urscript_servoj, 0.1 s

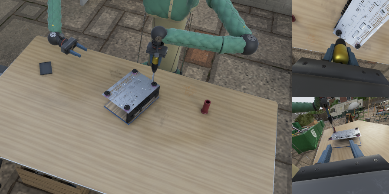R joints 42 75 -62 102 -10 54 -106, 686 -374 216, 17 98 -8, 99 -17 -1, 56. L joints 83 41 -82 116 -93 96 -105, 675 94 293, 0 0 -100, 0 -100 0, 37. Torso joints 714. Base. Camera 1972 364 1554, -62 -15 -77, -31 95 7
servoj([0.7329, 1.3077, -1.0853, 1.7833, -0.1753, 0.9372, -1.8549]) # right
rq_move(124) # right
servoj([1.4523, 0.7113, -1.4225, 2.0300, -1.6245, 1.6710, -1.8318]) # left
rq_move(170) # left
set_torso([0.714])
set_base([0.000, 0.000, 0.0000])

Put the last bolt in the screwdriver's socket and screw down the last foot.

rq_move(252) # left
set_base([0.000, 0.000, -0.0001])
